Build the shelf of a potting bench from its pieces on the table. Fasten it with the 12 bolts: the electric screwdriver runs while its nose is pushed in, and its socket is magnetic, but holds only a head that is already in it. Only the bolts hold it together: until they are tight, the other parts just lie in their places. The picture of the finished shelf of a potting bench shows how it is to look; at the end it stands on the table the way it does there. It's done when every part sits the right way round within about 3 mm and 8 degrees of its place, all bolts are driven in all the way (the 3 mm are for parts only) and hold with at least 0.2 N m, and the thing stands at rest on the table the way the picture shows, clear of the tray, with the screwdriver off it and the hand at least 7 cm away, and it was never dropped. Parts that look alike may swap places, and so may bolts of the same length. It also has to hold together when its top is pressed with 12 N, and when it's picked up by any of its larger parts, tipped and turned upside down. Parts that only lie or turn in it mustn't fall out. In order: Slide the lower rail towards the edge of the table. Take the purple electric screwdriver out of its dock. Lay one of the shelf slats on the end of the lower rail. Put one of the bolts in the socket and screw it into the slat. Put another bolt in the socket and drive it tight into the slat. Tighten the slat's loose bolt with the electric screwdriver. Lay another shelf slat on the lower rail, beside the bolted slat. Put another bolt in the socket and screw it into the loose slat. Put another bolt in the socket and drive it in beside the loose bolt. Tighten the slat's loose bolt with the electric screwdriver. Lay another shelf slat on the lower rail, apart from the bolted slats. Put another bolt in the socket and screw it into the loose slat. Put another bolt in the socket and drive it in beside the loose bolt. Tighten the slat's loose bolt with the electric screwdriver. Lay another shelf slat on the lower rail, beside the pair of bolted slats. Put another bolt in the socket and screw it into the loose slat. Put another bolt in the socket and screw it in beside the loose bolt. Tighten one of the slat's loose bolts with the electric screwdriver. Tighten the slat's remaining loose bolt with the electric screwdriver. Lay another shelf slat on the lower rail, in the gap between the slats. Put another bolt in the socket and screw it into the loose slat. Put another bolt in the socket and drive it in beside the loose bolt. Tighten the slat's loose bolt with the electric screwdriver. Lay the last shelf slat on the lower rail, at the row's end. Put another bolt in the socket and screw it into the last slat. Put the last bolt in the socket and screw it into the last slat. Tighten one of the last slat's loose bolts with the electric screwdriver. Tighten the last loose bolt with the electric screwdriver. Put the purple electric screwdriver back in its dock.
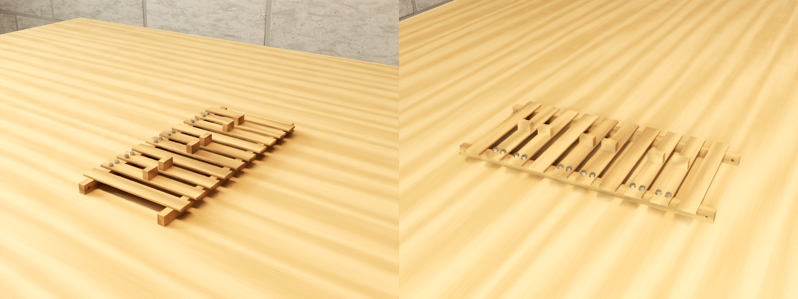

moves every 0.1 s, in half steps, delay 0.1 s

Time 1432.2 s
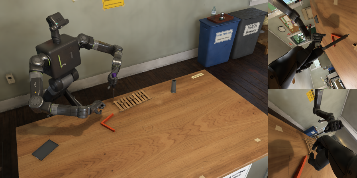C537 R427786578545585528523458588003t518534606i518560608m506544574r490540566l479539560e327741548 L456752607554531422582501557000t565404579i521471573m505473563r489475557l471455574e447744734

R537512516494530526500 L521532544505480488500
R537512516493530525500e539468496 L511538523
R539510515493532525500 L503536510
R537512516494532526500 L498524501
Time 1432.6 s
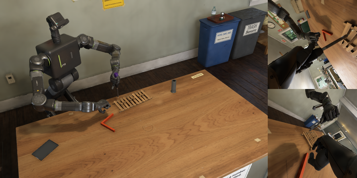C537 R434789581534593516548468582003t518534606i518560608m506544574r490540566l479539560e334736547 L461758616567528431573493568000t565404579i521471573m505473563r489475557l471455574e441748742

R537512516494532526500 L497508499
R537514516494530526500
R538512517494530526500
R538512517494530526500
